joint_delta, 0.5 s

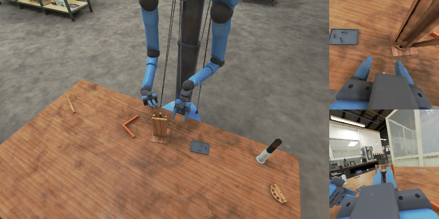R joints -15 -10 80 141 -48 -143, 480 -4 944, 69 66 31, 69 -72 0, 13. L joints -19 -22 113 -17 -53 26, 427 150 839, 68 3 -74, 2 -100 -2, 68. Torso joints 720. Base. Camera 1077 361 1724, -59 -28 -76, -43 90 -1

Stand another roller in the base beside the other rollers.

R476501605275671722487 B500500500
